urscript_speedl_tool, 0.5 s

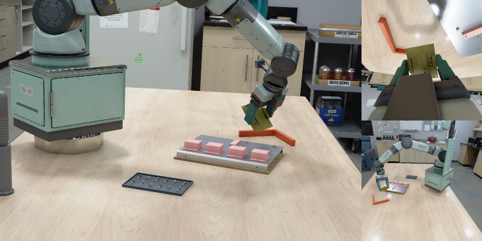R 253 412 1753, -19 84 51, -80 17 -57, 71. Camera 502, 1 24 97, 100 -4 0

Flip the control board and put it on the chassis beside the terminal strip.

speedl(in_tool([0.093, 0.104, -0.073, -0.27, 1.04, -0.70]), a=5)
rq_move(89)
